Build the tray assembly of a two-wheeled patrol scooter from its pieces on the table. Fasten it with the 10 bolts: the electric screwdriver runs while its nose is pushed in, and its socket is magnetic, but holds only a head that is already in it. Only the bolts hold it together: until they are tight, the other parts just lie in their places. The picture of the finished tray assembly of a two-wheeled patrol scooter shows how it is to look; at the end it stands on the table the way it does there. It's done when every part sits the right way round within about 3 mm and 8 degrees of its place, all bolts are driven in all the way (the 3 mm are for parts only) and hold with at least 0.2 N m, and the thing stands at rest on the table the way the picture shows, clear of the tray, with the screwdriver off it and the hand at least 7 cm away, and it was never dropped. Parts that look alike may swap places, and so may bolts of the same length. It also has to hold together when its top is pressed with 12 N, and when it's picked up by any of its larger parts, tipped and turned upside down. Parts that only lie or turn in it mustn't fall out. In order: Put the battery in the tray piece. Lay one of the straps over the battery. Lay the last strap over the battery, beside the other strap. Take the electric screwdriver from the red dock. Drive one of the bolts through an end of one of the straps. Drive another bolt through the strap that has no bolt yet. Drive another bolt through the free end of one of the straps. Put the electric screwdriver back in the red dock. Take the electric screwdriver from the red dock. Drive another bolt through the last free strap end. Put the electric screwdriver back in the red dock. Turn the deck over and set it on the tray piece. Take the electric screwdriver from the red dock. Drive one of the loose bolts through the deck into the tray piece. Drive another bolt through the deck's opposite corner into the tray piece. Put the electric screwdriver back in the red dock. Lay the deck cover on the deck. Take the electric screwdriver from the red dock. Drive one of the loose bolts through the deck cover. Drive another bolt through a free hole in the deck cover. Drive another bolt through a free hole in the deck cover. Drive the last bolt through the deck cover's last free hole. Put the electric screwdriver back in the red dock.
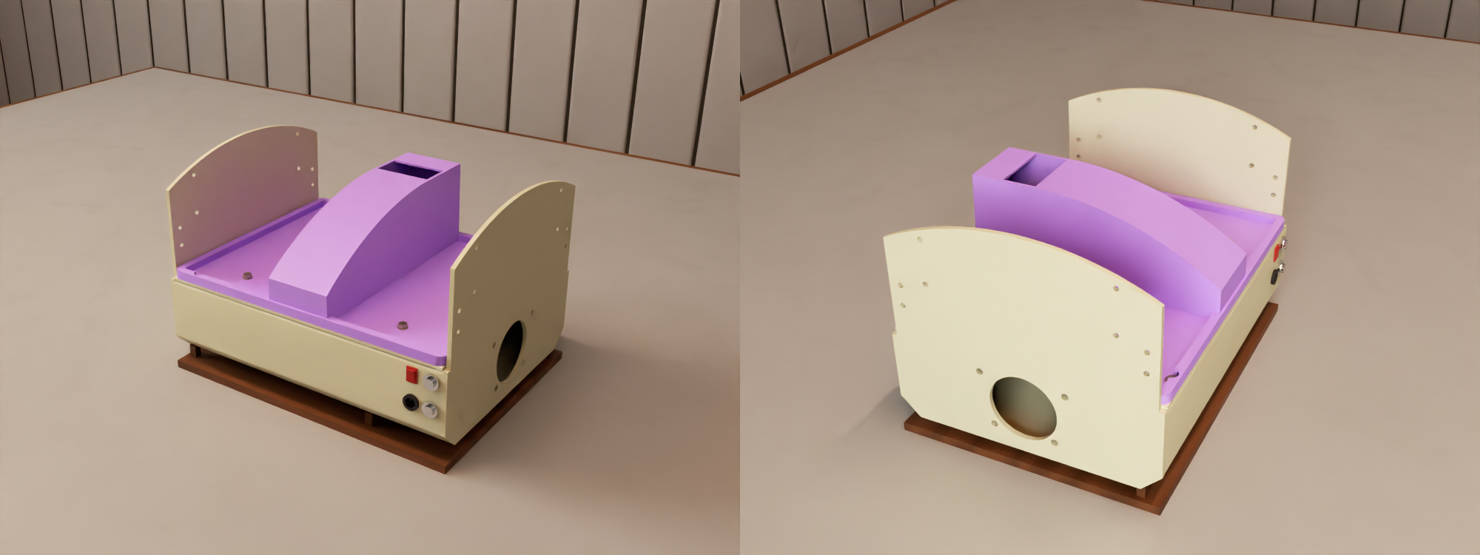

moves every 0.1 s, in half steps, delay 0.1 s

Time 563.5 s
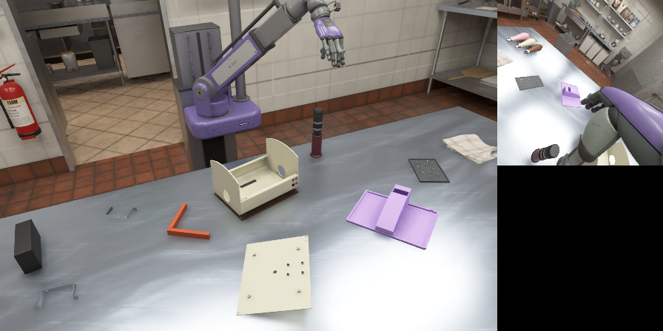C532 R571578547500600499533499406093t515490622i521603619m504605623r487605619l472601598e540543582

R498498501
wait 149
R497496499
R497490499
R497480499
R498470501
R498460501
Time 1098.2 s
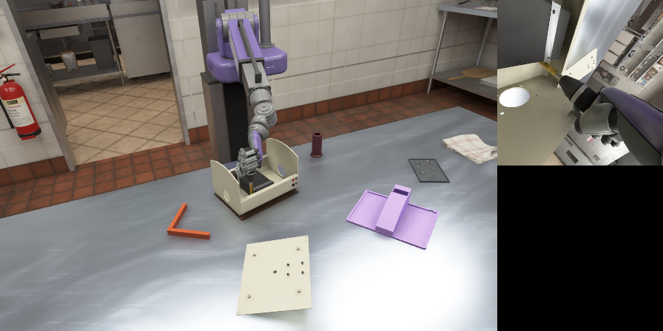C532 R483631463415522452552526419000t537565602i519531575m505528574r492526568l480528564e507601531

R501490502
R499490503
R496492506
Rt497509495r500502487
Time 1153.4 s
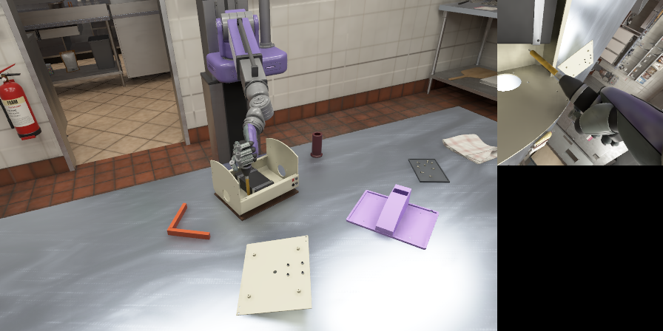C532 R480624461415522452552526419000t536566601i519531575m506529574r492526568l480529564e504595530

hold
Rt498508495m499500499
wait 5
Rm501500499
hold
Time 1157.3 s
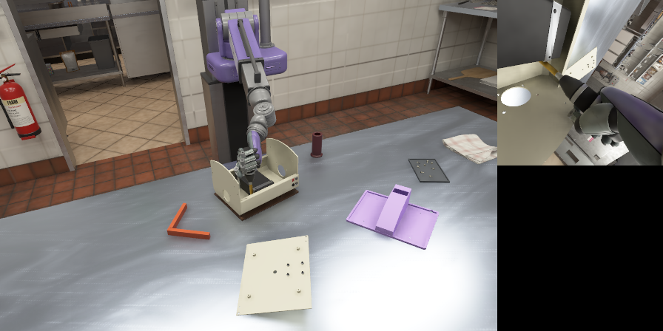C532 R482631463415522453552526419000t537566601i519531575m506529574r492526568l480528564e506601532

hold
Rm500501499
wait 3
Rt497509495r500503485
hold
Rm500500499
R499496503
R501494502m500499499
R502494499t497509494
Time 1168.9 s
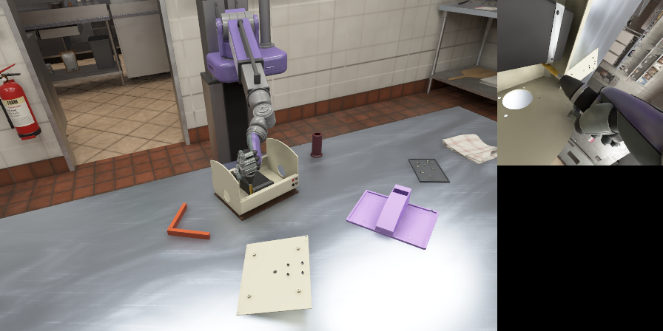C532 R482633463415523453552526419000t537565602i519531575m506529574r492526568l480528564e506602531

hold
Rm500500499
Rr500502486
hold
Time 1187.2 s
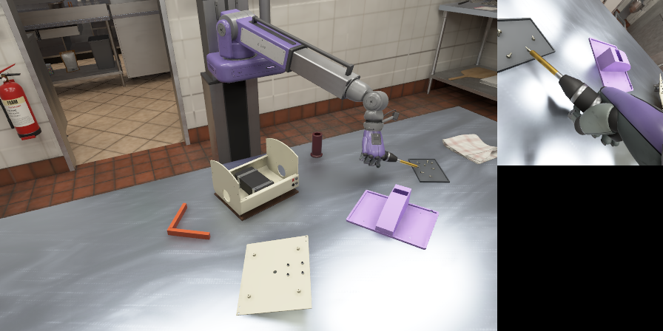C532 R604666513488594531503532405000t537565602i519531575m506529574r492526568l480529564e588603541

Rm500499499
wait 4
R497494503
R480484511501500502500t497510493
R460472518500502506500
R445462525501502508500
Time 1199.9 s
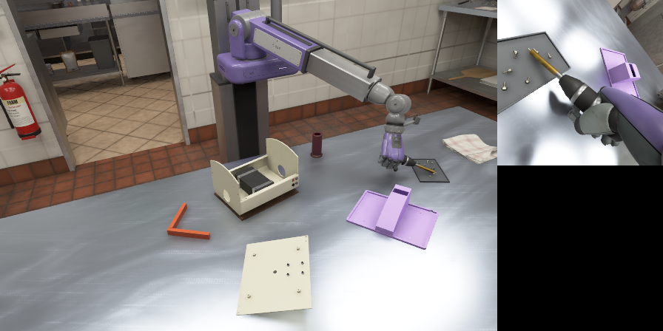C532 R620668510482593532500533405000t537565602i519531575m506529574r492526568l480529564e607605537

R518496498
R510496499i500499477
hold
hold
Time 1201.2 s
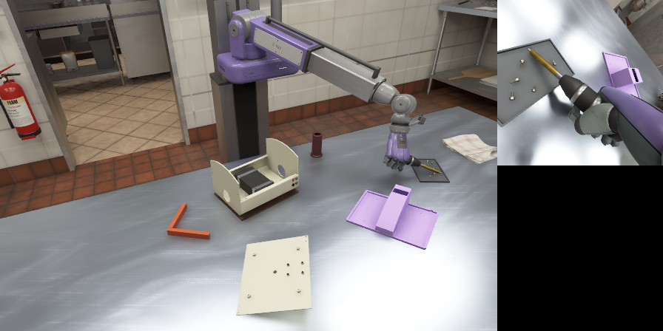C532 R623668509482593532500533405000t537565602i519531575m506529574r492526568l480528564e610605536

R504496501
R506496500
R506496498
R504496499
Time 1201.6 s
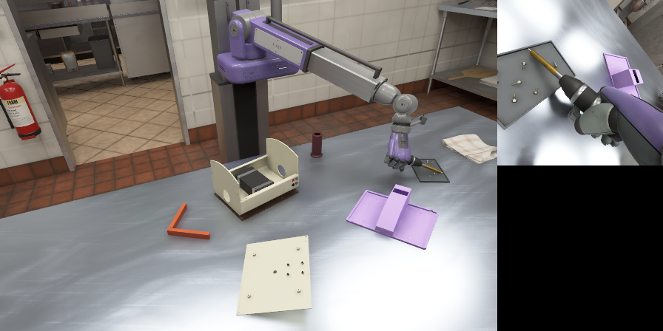C532 R624668509482593532500533405000t537565602i519531575m506529574r492526568l480528564e611605536

R498496501
hold
hold
hold
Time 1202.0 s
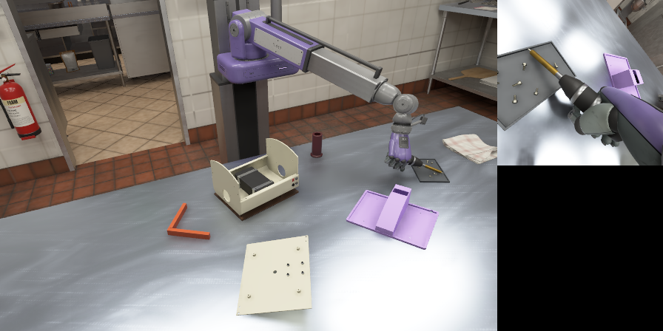C532 R624668509483593532500533405000t537565602i519531575m505529574r492526568l480529564e611605536

Rm499500499
Rt497510493
Rl504502496
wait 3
Rm501500498
R494496502
R490494501
R486492503
R484492503m500500499
R488492502
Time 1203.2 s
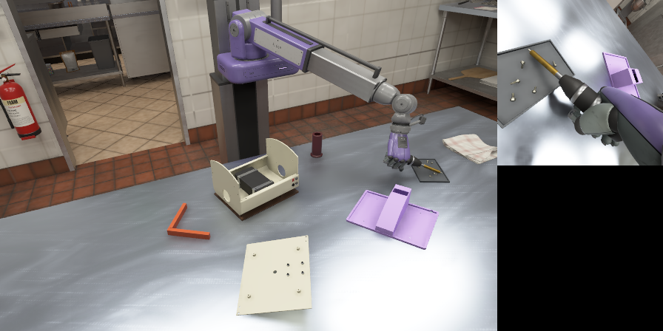C532 R622668509482593532500533405000t537566601i519531575m506529574r492526568l480529564e609605536

hold
Rl504501496
hold
hold
Rt498509494i501499477
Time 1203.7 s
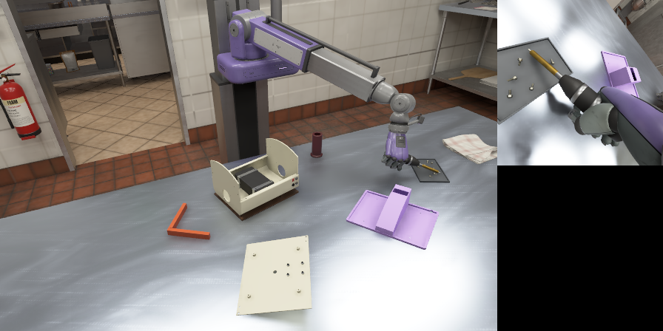C532 R621668510482593532500533405000t537566601i519531575m506529574r492526568l480529564e609605536

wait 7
Rl504500495
Rt497509495
hold
Rl504501496
hold
hold
Rt496510494i500499477
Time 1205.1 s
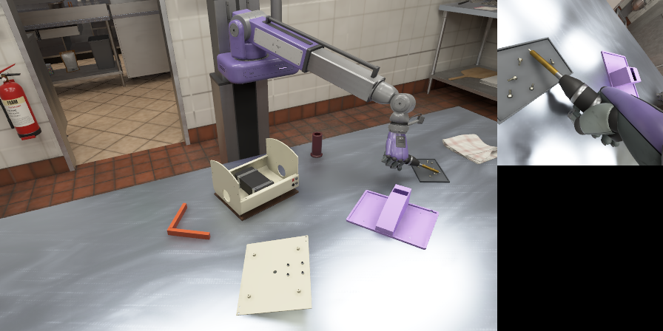C532 R621668510482593532500533405000t537565602i519531575m506529574r492526568l480528564e609605536

hold
hold
hold
Rm500499500
hold
hold
Rm500500499
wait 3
Rl504502496
hold
hold
Rm500501499
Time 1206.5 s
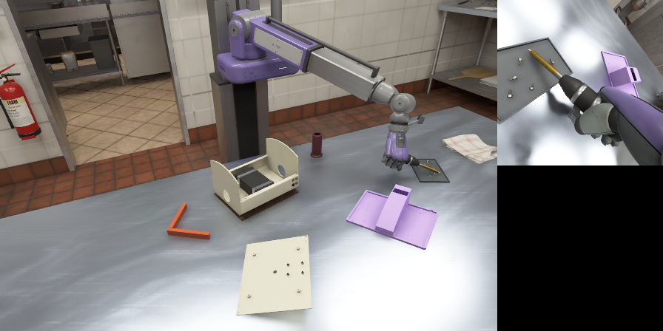C532 R621668510482593532500533405000t537565602i519531575m505529574r492526568l480529564e609605536

hold
Rt497510494
hold
hold
Rl504501496
Rm500500499
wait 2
Rr500503485
hold
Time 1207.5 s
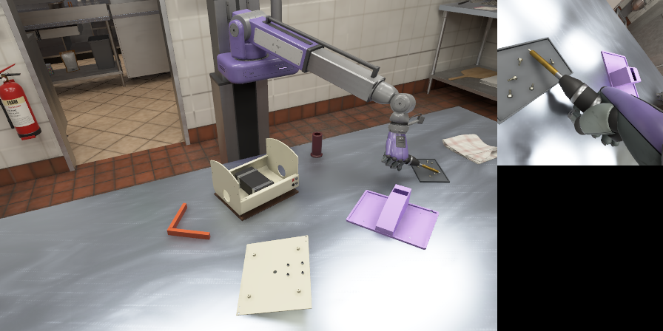C532 R621668510482593532500533405000t537565602i519531575m505529574r492526568l480529564e609605536

hold
hold
hold
Rm500499499
hold
Rt498510493
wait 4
Rm500500499
hold
Ri501499477l504500496
Rt497510494
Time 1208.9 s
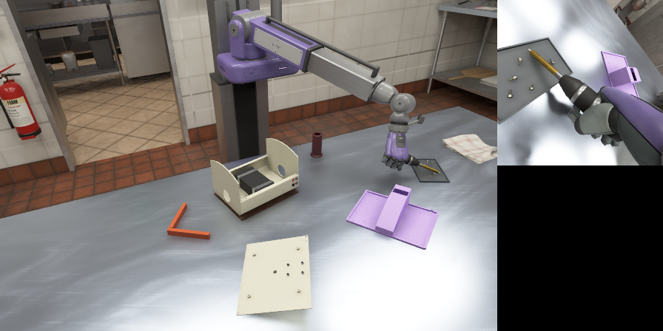C532 R621668510482593532500533405000t537565602i519531575m505528574r492526568l480528564e609605536

Rm500501499
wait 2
Rl504501496
Rt496510494
R494488500
R487476500498500501500
R472460499499500504500
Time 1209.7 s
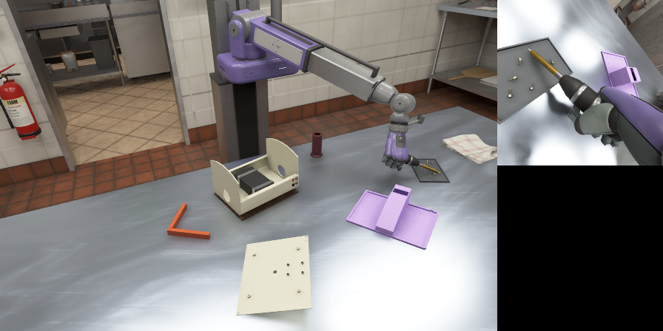C532 R621667509482593532500533405000t537565602i519531575m505529574r492526568l480528564e608603537

R454450496501500508500
R434442493502500512500m501500499
R419436492501500515500
R407436494501498516500i500499477l504502496
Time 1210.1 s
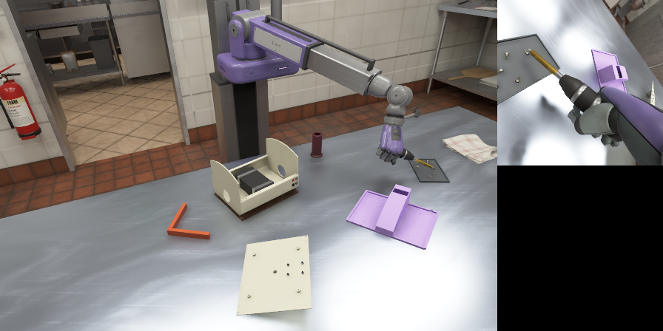C532 R611657509476591533497533406000t537565602i519531575m506529574r492526568l480528564e601595536

R403438493502498518500
R402440491502498518500m500499499
R404438490502498518500
R402438491502500518500
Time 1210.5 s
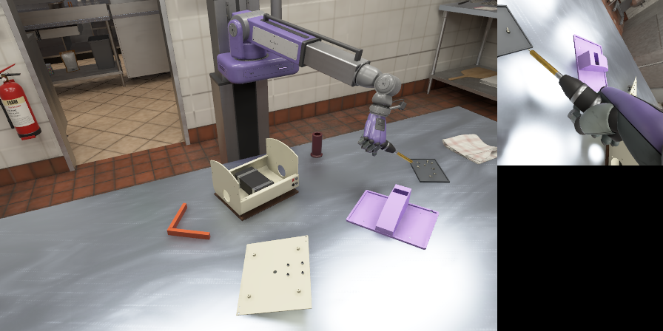C532 R592645507465587533495534406000t537565602i519531575m506529574r492526568l480529564e589585535

R402440491503500520500m499500499
R401438489501498521500
R404438490501498521500
R403438489502498518500
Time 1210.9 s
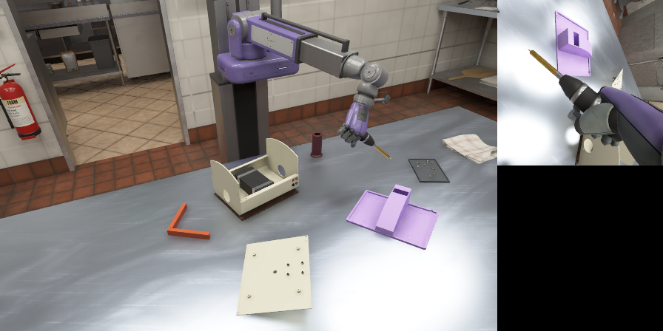C532 R572634505453581534491534406000t537565602i519531575m505529574r492526568l480529564e578578534

R403438489502500518500
R403438489503500520500
R406438490501498521500
R404438490501498521500
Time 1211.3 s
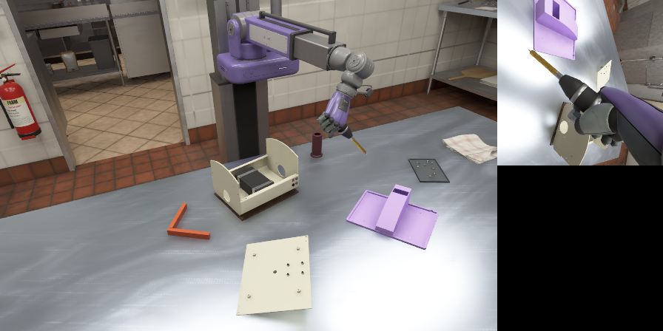C532 R553622503443574536486534407000t537565602i519531575m505529574r492526568l480529564e567570532

R402436491501498521500
R399438490503498520500
R403440489503498520500m501500499
R407442487501498521500t497510494
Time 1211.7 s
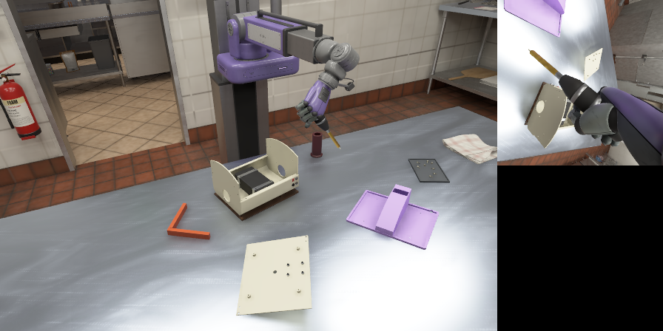C532 R533609501433565536483533407000t537565602i519531575m505529574r492526568l480529564e555564531

R412446490501498521500
R418450490502498518500
R427454491501500516500r500502486l504501496
R434462493501500515500
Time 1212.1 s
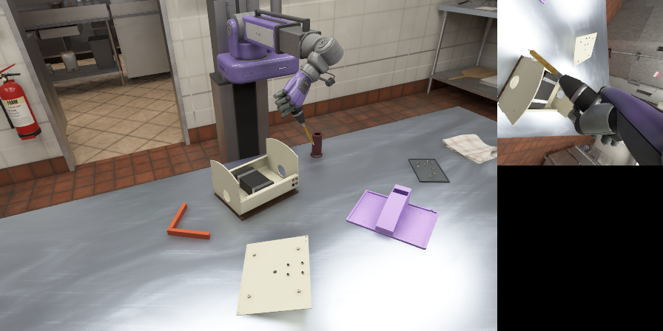C532 R515599499424554536479532408000t537565602i519531575m506529574r492526568l480529564e546560529

R441470495500498513500m500501499
R443482494500498513500
R443490494500498513500
R441502493502500512500
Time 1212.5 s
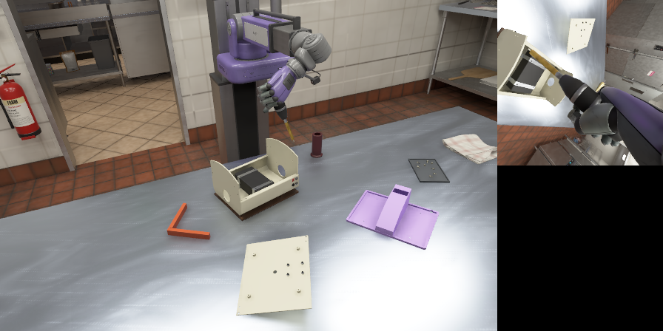C532 R503594498419547536477531408000t537565602i519531575m506529574r492526568l480529565e539560528

R439514493502500512500
R436522492501498515500m499500499
R430526494501498515500t497510493
R426530493501498515500
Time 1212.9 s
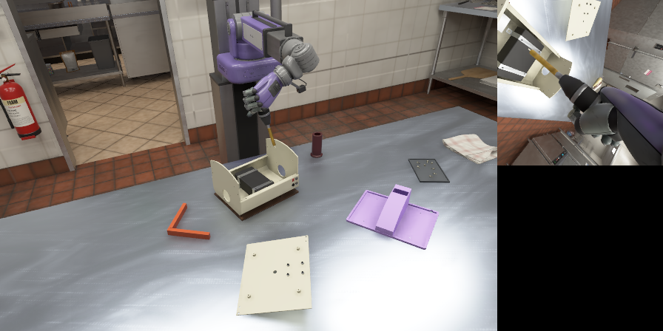C532 R491597496415538536474530408000t537565602i519531575m505529574r492526568l480529565e531567526

R422530493501498516500
R428528493501498516500m500499499l504500495
R437526494500498513500
R447524495499498511500
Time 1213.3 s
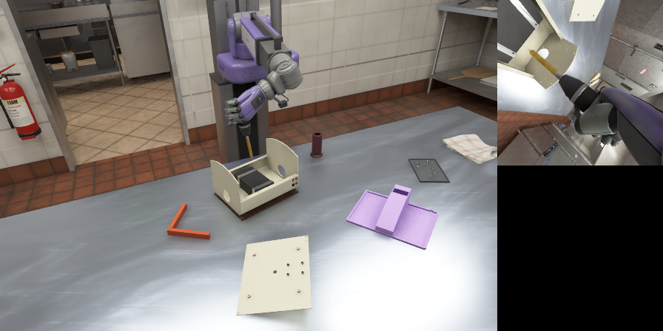C532 R476603494411527537471528409000t537565602i519531575m505529574r492526568l480528564e521576525

R454522496499498509500
R467522496500498506500m501500499
R476524498499498504500l504501496
R485526499
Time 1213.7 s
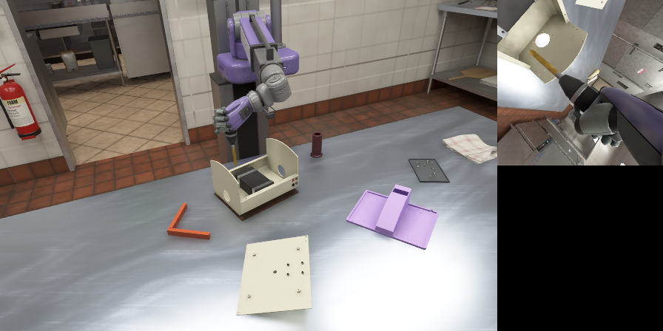C532 R467608493409521536470527408000t537565602i519531575m506529574r492526568l480528564e516583524

R492530501
R499532503t498509494
R501532502
R501532502
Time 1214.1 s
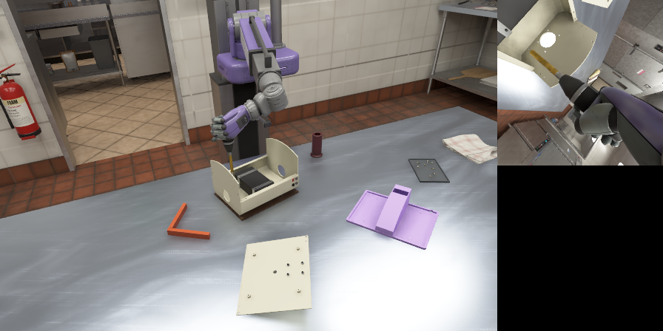C532 R466614493409520535470526408000t537565601i519531575m506529574r492526568l480528564e516589524

R499532503
R499528503
R499526503t497509495l504502496
R500518500
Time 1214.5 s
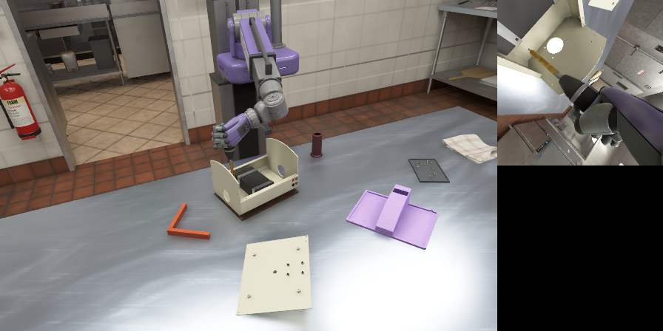C532 R466621493409520535470526408000t538565601i519531575m506529574r492526568l480528564e516594524

R500512500
Rm499501500
R499500503
R499498503r499503486
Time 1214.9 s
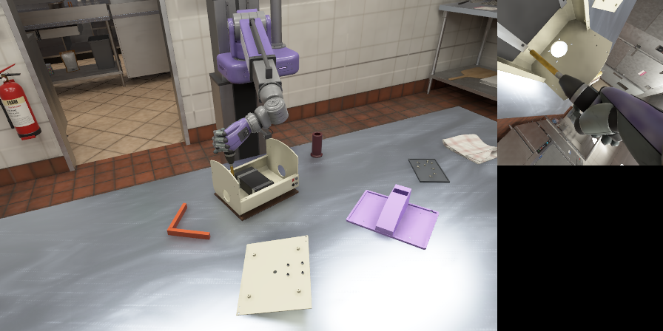C532 R466624493409520535470526408000t538565602i519531575m505529574r492526568l480529565e516596524

Rm500500499
hold
Rt496509494
Rl504501495
hold
hold
hold
Rm501499499
hold
Ri501499477
Rr500502485
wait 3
Rm500500499
hold
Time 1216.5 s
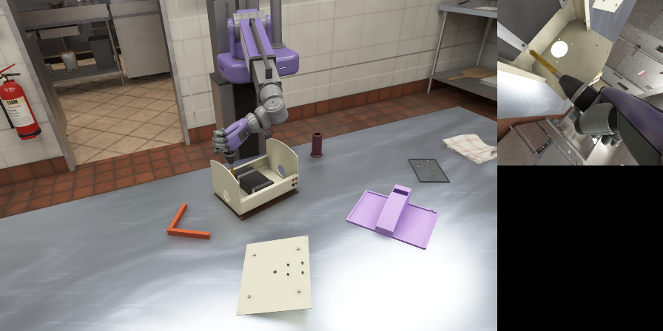C532 R466624493409520535470526408000t537565601i519531575m506529574r492526568l480529564e516596524

hold
hold
hold
Rl504500495
Rm499500499
Ri500499477
Rr500502486
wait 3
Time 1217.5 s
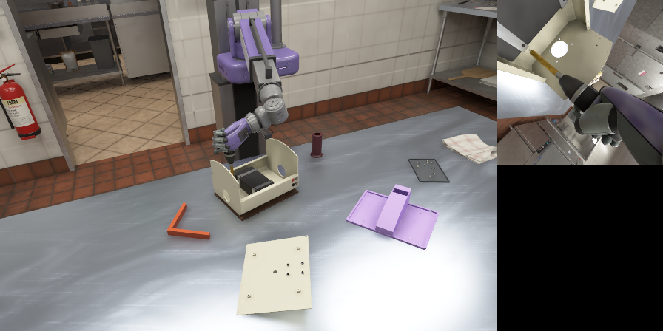C532 R466624493409520535470526408000t537565601i519531575m506529574r492526568l480528564e516596524

Rl504501496
Rm501501499
hold
hold
hold
hold
Rt497509494m500500499
Rl504502496
hold
hold
Rm500499499
Rt498509495
hold
hold
Rl504501495
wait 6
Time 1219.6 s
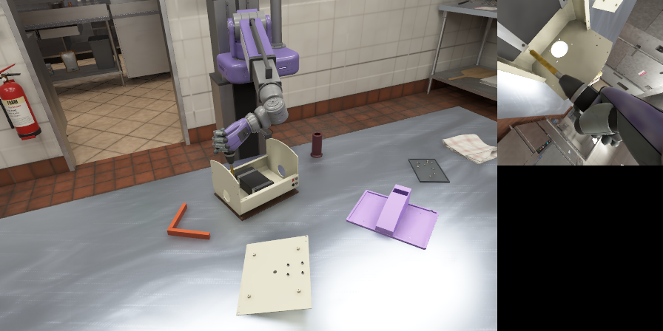C532 R466624493409520535470526408000t537565602i519531575m506529574r492526568l480529564e516596524

Rt497510494
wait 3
Rt496510494
hold
Rm499501500
hold
hold
Rm500500499
hold
hold
Rm501500499
Rl504500495
Rm501499499
hold
hold
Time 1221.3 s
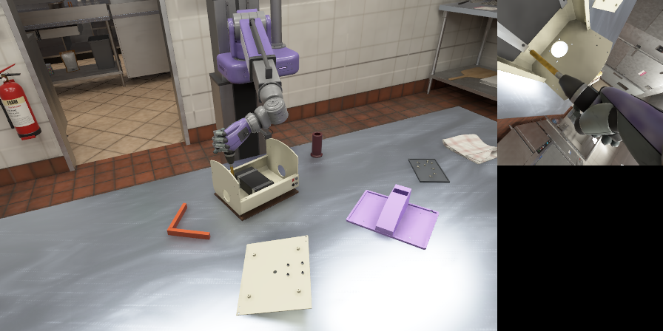C532 R466624493409520535470526408000t537565602i519531575m506529574r492526568l480528564e516596524

R499494503t497510493
R499484503i501499477l504501496
R501470502
R504452499499498498500
R509436497500494500500
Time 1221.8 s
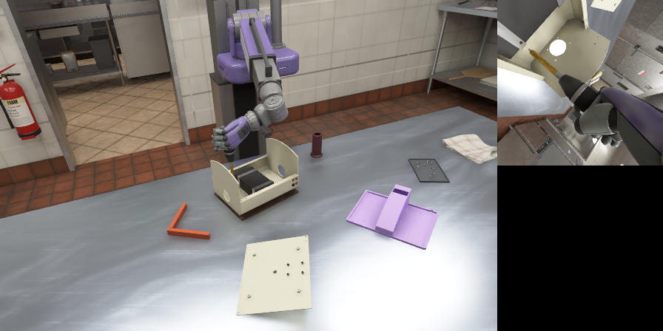C532 R466620493409520535470526408000t537565602i519531575m506529574r492526568l480528564e516591524

R524434490500486500500
R540440482498474501500m499500499
R558456472498462501500
R573470465499452503500
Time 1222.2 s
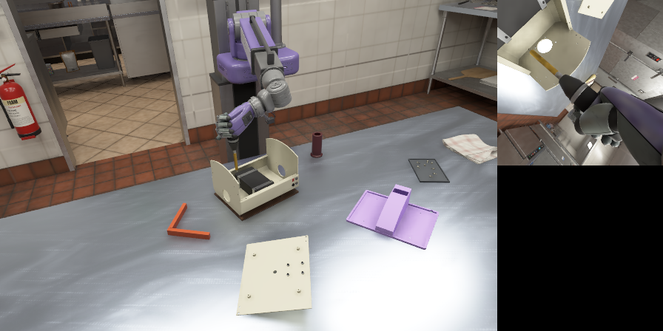C532 R472608490405520523482526405000t537566602i519531575m505529574r492526568l480528564e520582529

R581480460497446503500
R587486458497444503500t497509495l504502496
R590488459496444501500
R590488461498446501500i500499477
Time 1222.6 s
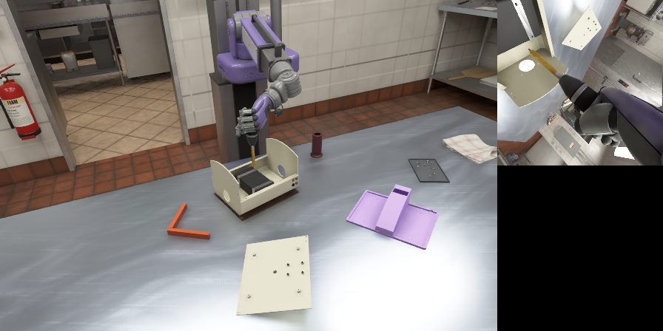C532 R489605480402517488516525404000t537565602i519531575m505529574r492526568l480529564e527581536

R580488469498452501500
R567490473498458501500m501501499
R548494479498468501500
R532496487500478500500
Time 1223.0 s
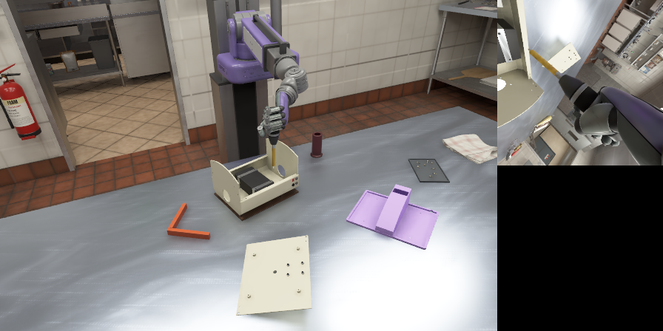C532 R505603473410515458544524414000t537565602i519531575m505529574r492526568l480529565e530580540

R515496495
R504496499
hold
Rm500500499
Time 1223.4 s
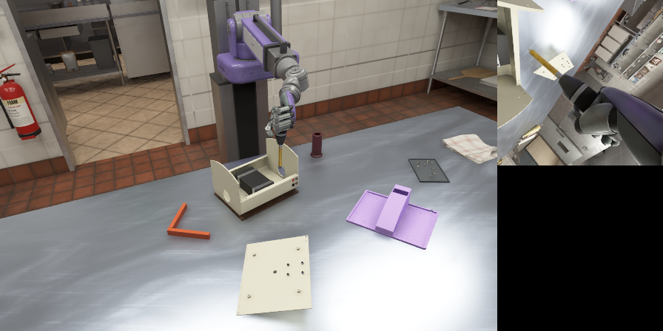C532 R508602471413515452550524417000t537565602i519531575m506529574r492526568l480529565e530580540

Rl504501495
hold
Rm500499500
Rt497510494
hold
B495499500
Rm500500499 B483497500
B468495500
